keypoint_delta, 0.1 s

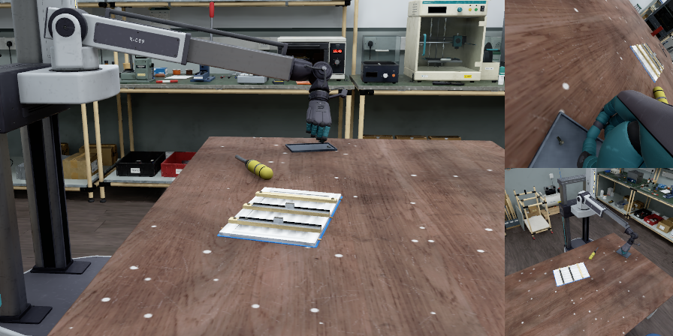R 215 387 1731, -11 99 12, 2 12 -99, 0, tips 18 43 103, 20 54 102, 7 32 72, -8 29 65, -17 31 58. Base. Camera 1165, 0 26 97, 100 0 0

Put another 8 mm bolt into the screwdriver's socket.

R500494500t500503498i500498498m500500500r500500499l500500501
